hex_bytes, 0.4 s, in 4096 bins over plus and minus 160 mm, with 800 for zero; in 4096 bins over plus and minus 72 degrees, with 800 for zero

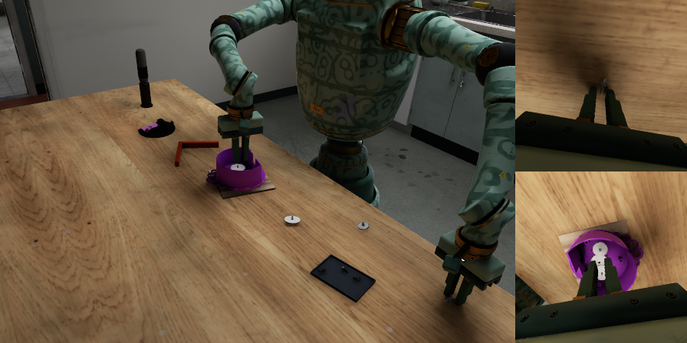R -35 555 999, 0 100 0, -94 0 -35, 13. L 410 634 590, 1 100 0, -46 0 89, 16. Base. Camera 649, 1 52 86, 100 -2 0

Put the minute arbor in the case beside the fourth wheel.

7FC7FC744800800800E207F7805820800800800FFF800800800
